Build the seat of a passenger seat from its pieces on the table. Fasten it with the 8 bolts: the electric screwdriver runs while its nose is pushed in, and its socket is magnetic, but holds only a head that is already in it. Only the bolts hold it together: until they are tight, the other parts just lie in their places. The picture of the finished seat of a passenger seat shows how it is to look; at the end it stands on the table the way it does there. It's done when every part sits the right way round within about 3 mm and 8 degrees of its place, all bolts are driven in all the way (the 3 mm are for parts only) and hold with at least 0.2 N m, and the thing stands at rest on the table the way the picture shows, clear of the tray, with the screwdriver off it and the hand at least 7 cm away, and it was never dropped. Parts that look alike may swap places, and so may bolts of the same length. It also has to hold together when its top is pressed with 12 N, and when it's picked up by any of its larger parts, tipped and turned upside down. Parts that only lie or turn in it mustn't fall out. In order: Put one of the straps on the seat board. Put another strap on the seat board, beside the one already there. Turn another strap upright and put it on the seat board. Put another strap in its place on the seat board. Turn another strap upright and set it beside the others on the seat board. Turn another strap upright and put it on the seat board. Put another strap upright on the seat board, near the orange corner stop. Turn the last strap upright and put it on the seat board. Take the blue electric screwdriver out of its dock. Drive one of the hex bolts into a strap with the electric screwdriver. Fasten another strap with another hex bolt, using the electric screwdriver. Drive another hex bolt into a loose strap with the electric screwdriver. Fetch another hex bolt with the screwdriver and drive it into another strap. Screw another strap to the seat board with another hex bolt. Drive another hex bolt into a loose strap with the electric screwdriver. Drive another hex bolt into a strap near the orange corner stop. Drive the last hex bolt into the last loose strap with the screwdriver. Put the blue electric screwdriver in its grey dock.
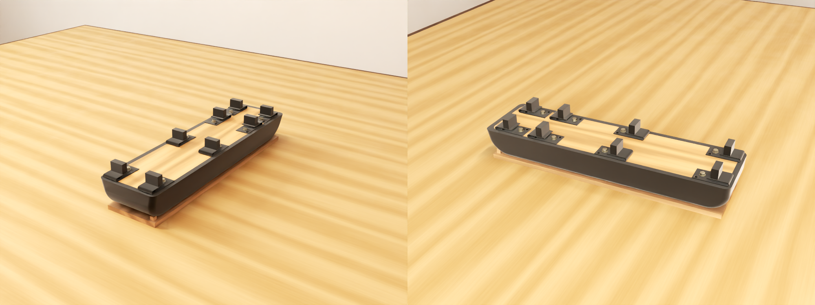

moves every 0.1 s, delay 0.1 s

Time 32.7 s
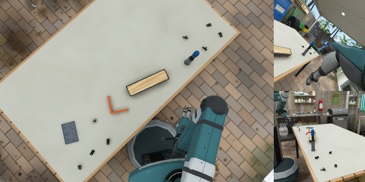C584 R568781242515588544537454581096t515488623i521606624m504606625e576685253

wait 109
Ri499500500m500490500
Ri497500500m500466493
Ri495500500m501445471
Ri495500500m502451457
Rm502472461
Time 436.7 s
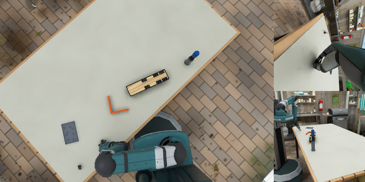C584 R442843195469587539419496442004t515533624i515561625m507544565e469709194

R500494500499501500500
R500492500497503501500
R499493500494506502500
R498495501491509502500
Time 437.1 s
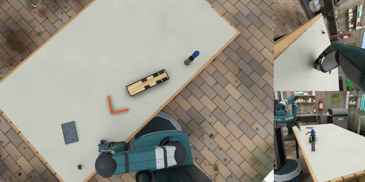C584 R442841195469587537417495444004t515533624i515561625m507545563e470707194

R497497501489510502500
R497498501488511503500
R497498502487512504500
R498499502487512504500
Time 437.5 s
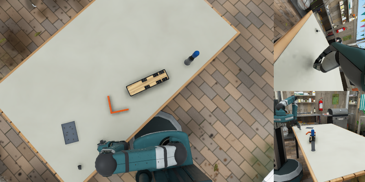C584 R441839195471591528411484458004t515533624i515561625m507545563e470707195

R498499502486512503500
R498499502486512503500
R498499502486511504500
R498499502486511504500
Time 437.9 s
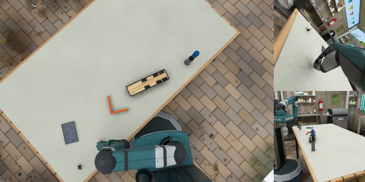C584 R440839195470594514406473480004t515533624i515561625m507545563e469709197

R498500502486511504500
R498500502486511504500
R498500502486510505500
R498500502486510505500
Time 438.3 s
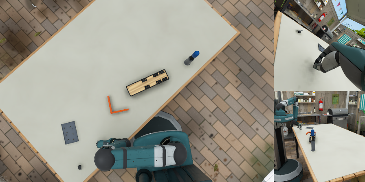C584 R439839196466594499406466502004t515533624i515561625m507545563e468712199

R498500502486510504500
R498500502485510504500
R499501502485510504500
R498501502485509505500
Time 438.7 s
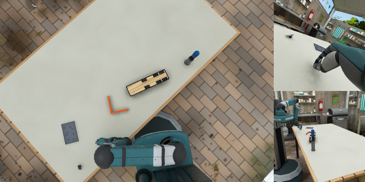C584 R438838196459590485410463524004t515533624i515561625m507545563e466716201

R498501502485509505500
R499501502485509505500
R499501502485509505500
R498501502485508505500
